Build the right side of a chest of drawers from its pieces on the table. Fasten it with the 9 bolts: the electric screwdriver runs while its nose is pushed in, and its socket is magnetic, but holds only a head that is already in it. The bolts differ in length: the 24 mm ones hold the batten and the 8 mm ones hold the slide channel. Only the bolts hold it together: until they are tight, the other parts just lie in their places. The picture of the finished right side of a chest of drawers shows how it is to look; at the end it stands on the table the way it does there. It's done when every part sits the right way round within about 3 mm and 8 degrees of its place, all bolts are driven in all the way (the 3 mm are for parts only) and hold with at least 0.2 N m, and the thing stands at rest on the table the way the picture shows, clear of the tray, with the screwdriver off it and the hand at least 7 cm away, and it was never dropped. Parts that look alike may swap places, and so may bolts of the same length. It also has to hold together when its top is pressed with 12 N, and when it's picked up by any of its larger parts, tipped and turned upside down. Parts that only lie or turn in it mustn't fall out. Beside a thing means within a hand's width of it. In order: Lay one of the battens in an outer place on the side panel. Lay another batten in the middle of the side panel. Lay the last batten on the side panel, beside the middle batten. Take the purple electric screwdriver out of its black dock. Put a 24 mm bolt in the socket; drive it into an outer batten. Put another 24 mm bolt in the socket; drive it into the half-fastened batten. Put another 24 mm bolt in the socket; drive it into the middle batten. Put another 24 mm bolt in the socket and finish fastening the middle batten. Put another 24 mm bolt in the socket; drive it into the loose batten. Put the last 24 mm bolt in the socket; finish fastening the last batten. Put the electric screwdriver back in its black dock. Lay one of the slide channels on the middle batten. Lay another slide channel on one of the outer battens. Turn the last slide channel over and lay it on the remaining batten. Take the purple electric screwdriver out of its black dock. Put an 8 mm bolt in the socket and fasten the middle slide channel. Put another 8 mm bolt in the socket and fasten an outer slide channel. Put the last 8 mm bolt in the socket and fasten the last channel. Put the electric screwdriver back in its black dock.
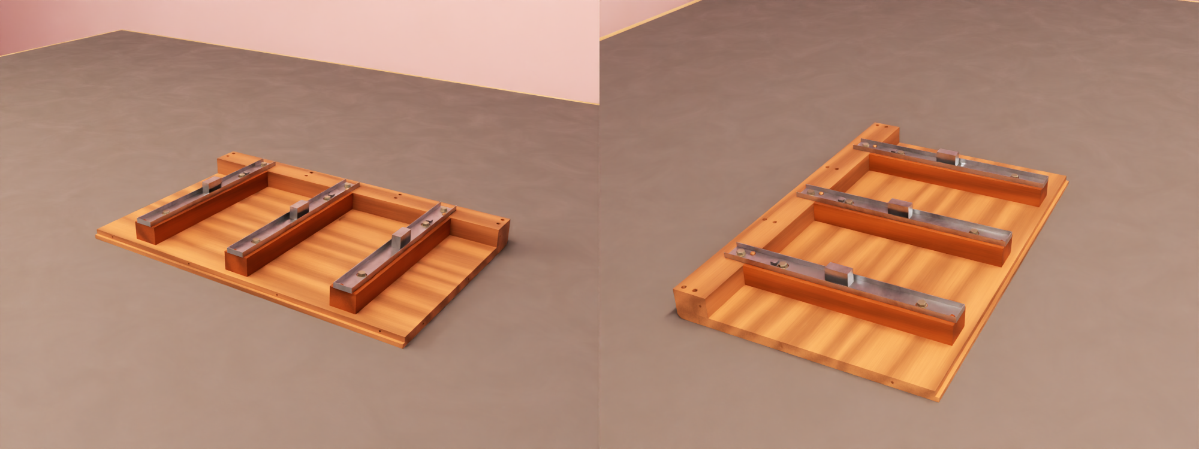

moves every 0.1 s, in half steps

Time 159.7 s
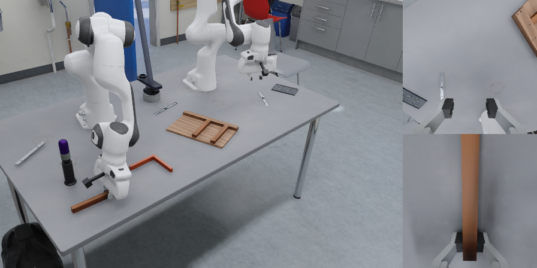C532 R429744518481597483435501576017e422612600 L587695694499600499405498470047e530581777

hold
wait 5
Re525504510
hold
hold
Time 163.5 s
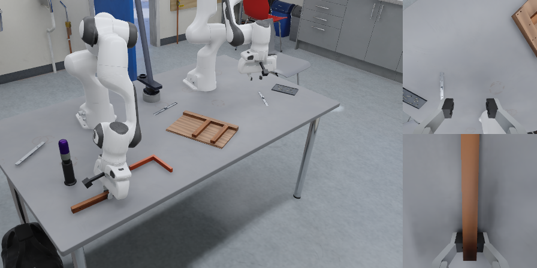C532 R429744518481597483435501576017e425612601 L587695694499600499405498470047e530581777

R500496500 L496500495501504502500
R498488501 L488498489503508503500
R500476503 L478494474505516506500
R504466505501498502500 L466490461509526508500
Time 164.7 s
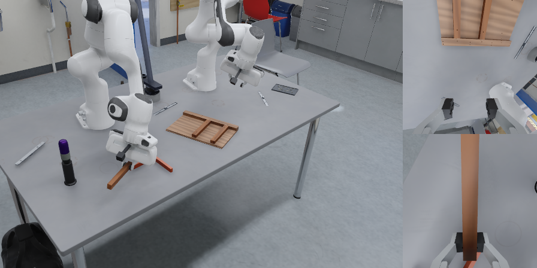C532 R447726542478594474404485525017e423596622 L556686657477594527413468538047e531586749

R570476585497432521500 L441482419507536526500
R569474586496430520500 L438482419504536526500
R567472587493430519500 L437488427501534526500
R566474586490430519500 L442498442500528524500e493534443
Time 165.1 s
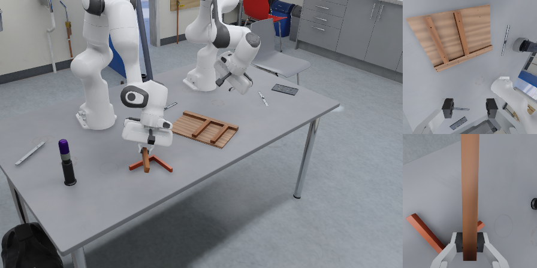C532 R459721559481590461405473482017e421590633 L544683642470589535431454556047e530593733

R569474586486428517500 L455508463499520517500
R568474584485426516500 L466516479499512511500
R568472584483426517500 L481518493498506507500
R569472583482426516500 L491516502
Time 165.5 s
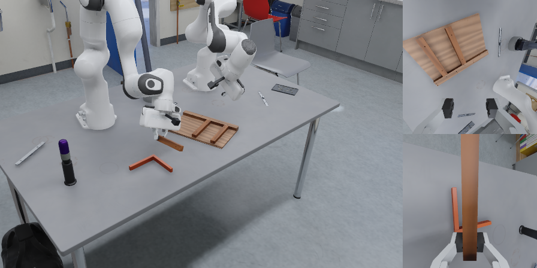C532 R473716577496583444431457441017e415587640 L537686637466586539442448563047e529597727

R573470585479426513500 L495508504
R573470585476426512500
R573472585475428511500
R566474583475430508500
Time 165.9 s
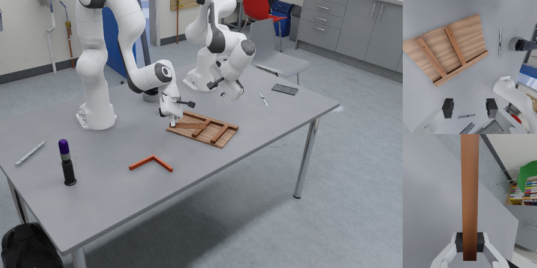C532 R489710597525572435479438424017e411585645 L536687637465586538442448563047e529597727

R563474583474432507500
R568474584473432505500
R570472587471432504500
R570472587472434501500
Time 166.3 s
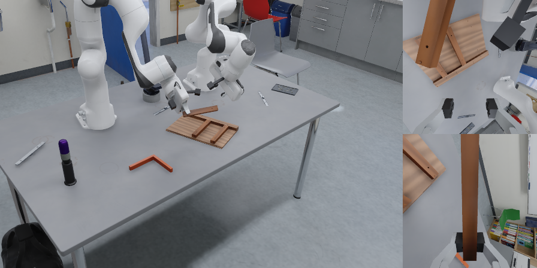C532 R501705612550562439514425435017e410584648 L536687637465586538442448563047e529597727

R564474580472440498500
R553480568476450497500
R537486550482464497500
R526490533489478499500
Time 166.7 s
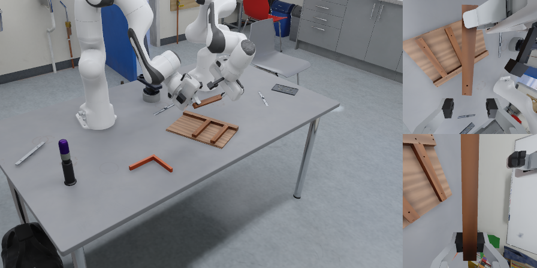C532 R512701626572551452534415460017e411584651 L536687637465586538442449563047e529597727

R514494517493488498500
R505496506
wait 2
R500500500
hold
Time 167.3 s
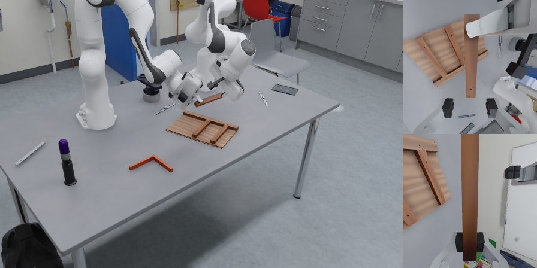C532 R513700628574549454534414463017e412584651 L536687637465586538442449563047e529597727

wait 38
L498504501
L495508504
L492514507
L488522510501500502500
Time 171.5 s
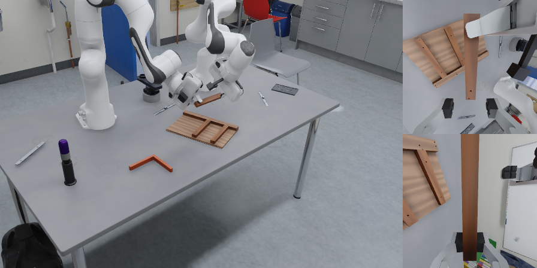C532 R513700628574549454534414463017e412584651 L535689638465586538442449563047e529597727

L486530515
L485534516501502502500
L485530513
L488526510
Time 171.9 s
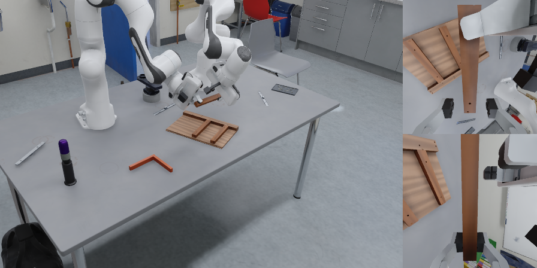C532 R513700628574549454534414463017e412584651 L532695641465585539443447563047e528597727

L491522511
L492520509
L494518508
L495512504
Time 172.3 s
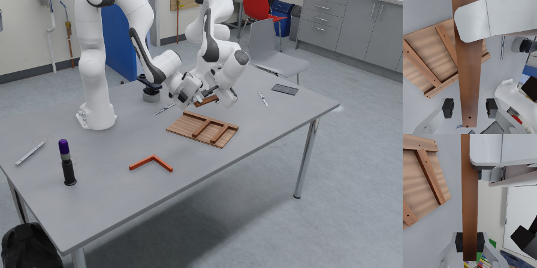C532 R513700628574549454534414463017e412584651 L531699643465585539443447563047e528597727

L497506503500500500460
L498502501500500500460
L501502502500500500460
L500500500500500500460
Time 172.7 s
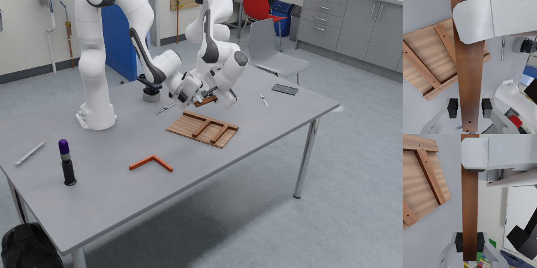C532 R513700628574549454534414463017e412584651 L530700643465585539443447563034e528597727

hold
hold
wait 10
Le531500505
hold
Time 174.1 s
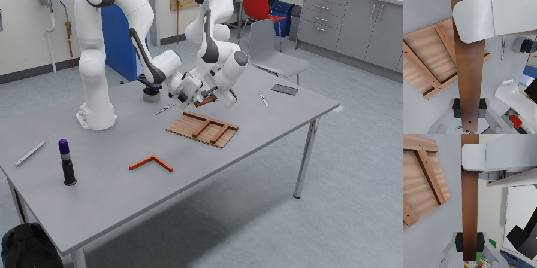C532 R513700628574549454534414463017e412584651 L530701643465585539443447563022e530597727

L500500500500500500500
L500500500
hold
hold
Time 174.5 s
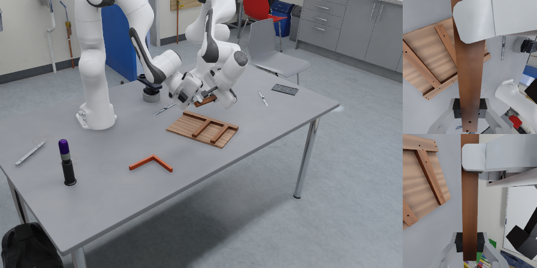C532 R513700628574549454534414463017e412584651 L530700643465585539443447563022e532597728

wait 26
R500500500500500500530
hold
hold
hold
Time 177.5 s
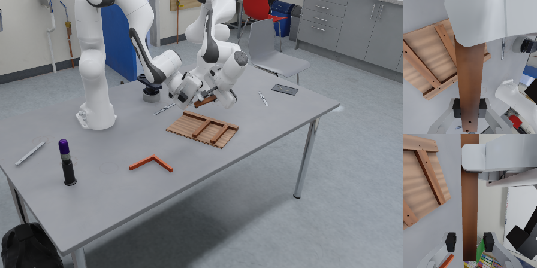C532 R513700628574549454534414463046e412584651 L530701643465585539443447563022e532597728

hold
hold
R497498500
R493496501
R484490506
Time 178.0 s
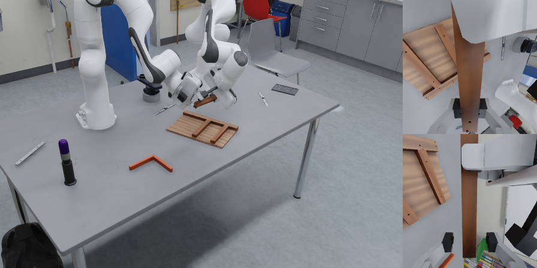C532 R513699628574549454534414463047e411584651 L530701643465585539443447563022e532597728

R472486508501502502500
R463480503503506500524
R458478488503512500500
R456480467506520500500
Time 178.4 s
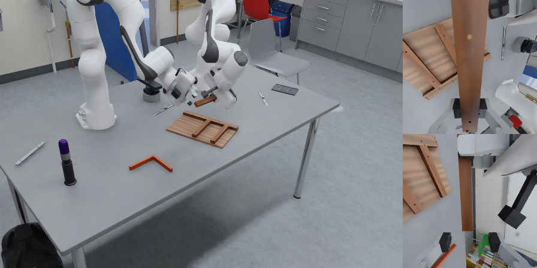C532 R504695627571550450532414459060e401582650 L530701643465585539443447563022e532597728

R456484446507530502500
R458488420510540502500
R463492399511548501500
R466496390510552499500 L497502500497504500500
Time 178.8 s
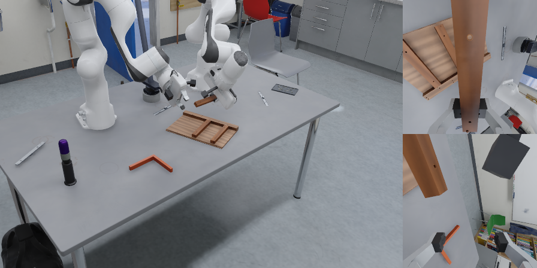C532 R496693610554555436518418445071e395582648 L530701643465585539443448563022e532597728

R468498393508552501500 L496504501496510501500
R467496394508550501500 L489508502490522504500
R462494395508550501500 L484514503484536506500
R452492399510552499500 L474522504478550508500
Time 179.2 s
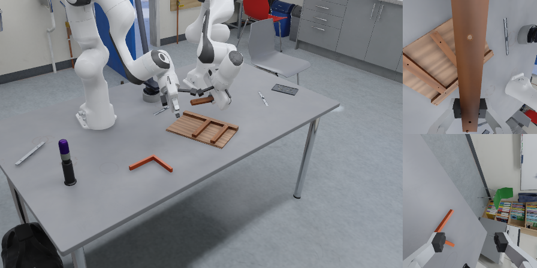C532 R489692588527560425497422437071e397582646 L527703644470588538460452578022e531596728

R443492406511552498500 L467530505474564509500
R437492412513550497500 L460532506471574509500
R434494420513548497500 L458532507469580511500
R428494422513548497500 L458532507472582511500
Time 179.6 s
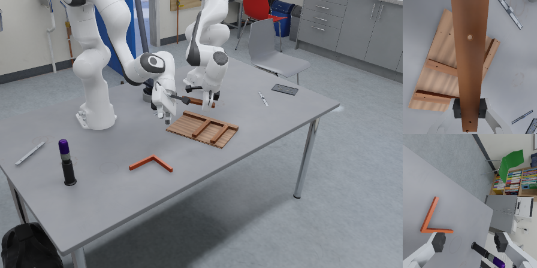C532 R478691572504566425475428435071e396582644 L520709645481592533505467594022e529595730

R423492423515550495500 L460534506474582509500
R417492429516550494500e483500486 L460534506475582508500
R415494438516548491500 L460530506477584507500
R412494447518546490500 L458528507478584508500
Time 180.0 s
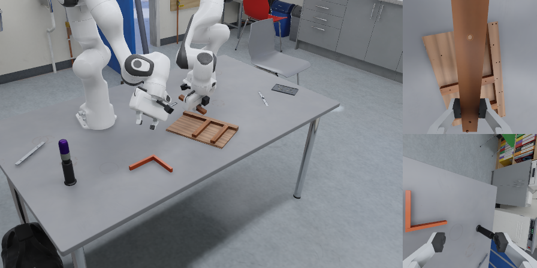C532 R460689556481576438446439442071e392582641 L510716646494597522568487572022e526595730

R405492448518548490500 L459530504480586507500
R400490449518550487500 L459532504481586506500
R400490454518550484500 L456532504483586504500
R402492463518548481500 L459530504484586506500e491506489
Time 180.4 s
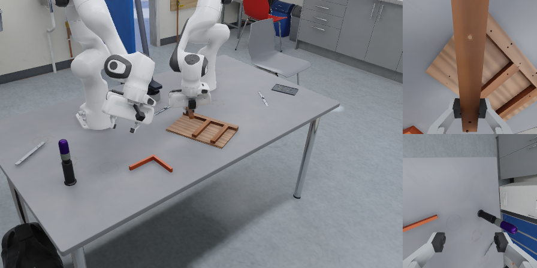C532 R439687546471586458422453458071e387582641 L501723647501599511598497518022e526595729

R401494471518546481500 L461532504485584505500
R398494480519546479500 L464538504486576502500
R395494485519548476500e446506505 L468544506489564502500
R392494488518550472500 L474542504491550502500
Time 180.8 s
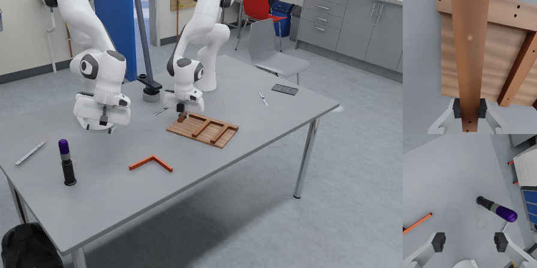C532 R418686542476595480405472483071e378583642 L494731649502600501594498466022e525598725

R390496489516550470500 L483538502494532502500
R393498489515548471500 L491532502496516501500
R399498490515542474500 L497524500
R411504489510536478500e471508504 L500514500500502500500
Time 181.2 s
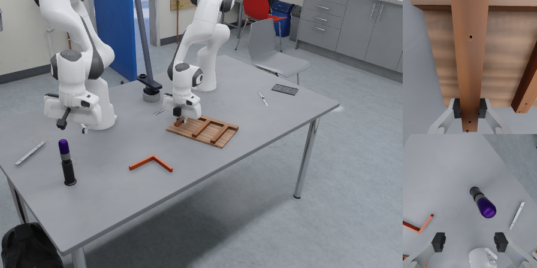C532 R399685539490599495401491510071e368585644 L492736649502600498589498455022e525602721

R425512493508532482500
R446522496505524488500
R469522498503514492500
R487520498
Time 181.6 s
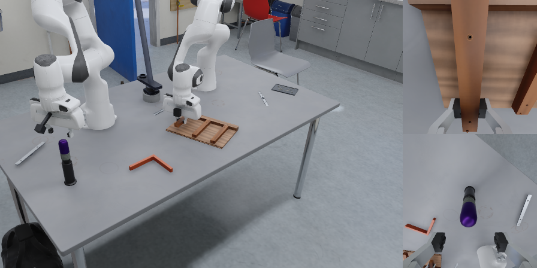C532 R387688538501600501404501528071e366585643 L492737649502600498589498455022e525602720

R496518498500502500500
R500512500
hold
R500500500
L500500500
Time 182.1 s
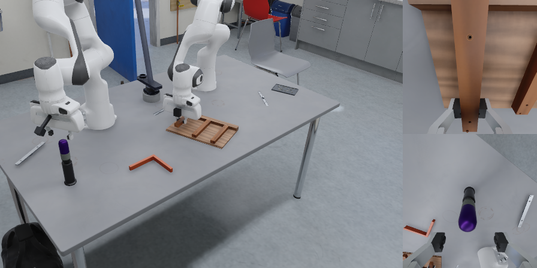C532 R386691538501600501404501529071e368585641 L492737649502600498589498455022e525602720

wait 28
L499502498
L499504498
L499508498
L500512497
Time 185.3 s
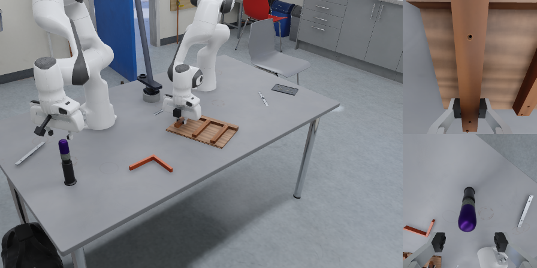C532 R386691538501600501404501529071e368585641 L492738648502600498589498455022e525603719

L499516498
L499518498500502500500
L498516501
L500512500
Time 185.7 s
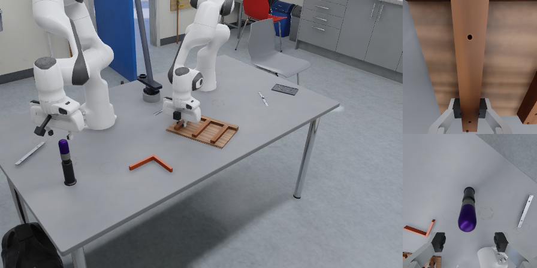C532 R386691538501600501404501529071e368585641 L492742648502600499589498454022e525605717

L500506500
hold
hold
hold
hold
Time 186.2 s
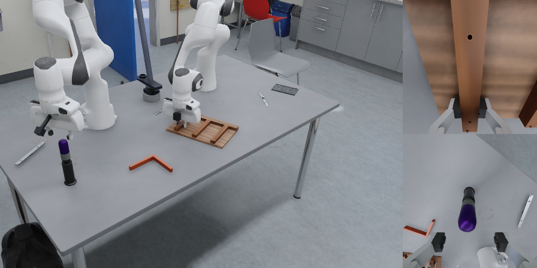C532 R386691538501600501404501529071e368585641 L492742648502600498589498454022e525606717

Le526506496
hold
hold
L499498498500500500500
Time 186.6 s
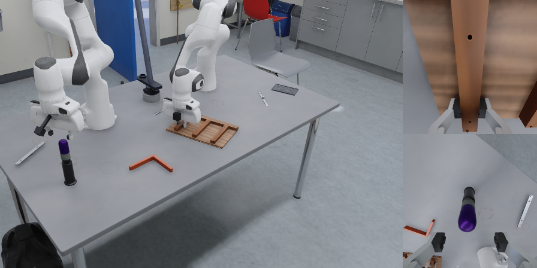C532 R386691538501600501404501529071e368585641 L492742648502600498589498454022e528606716

hold
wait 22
L498500501
L500502503
hold
